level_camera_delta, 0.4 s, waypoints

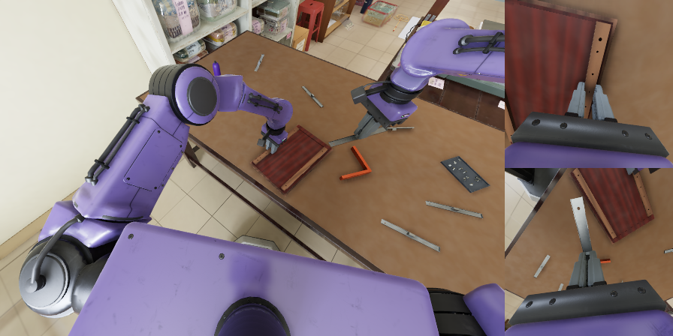R 308 371 316, 0 100 0, -31 0 95, 7. L 83 610 430, 0 100 0, -68 0 73, 18. Base. Camera 638, 0 88 48, 100 0 0

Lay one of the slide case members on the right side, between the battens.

R498502500500493500493 L500502499500500500515 B500500500
